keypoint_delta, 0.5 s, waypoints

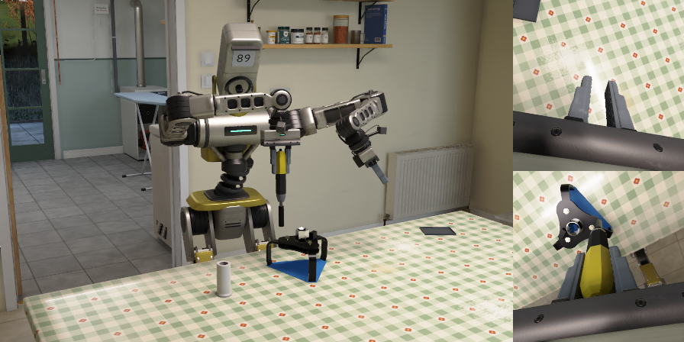R 74 387 1693, 2 100 -9, -98 0 -21, 29. L 410 443 1811, 58 81 -3, -5 0 -100, 19. Base. Camera 703, 0 23 97, 100 0 0

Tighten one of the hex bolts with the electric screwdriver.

R516521521475500496533500503 L597468535503499501502499501 B500500500
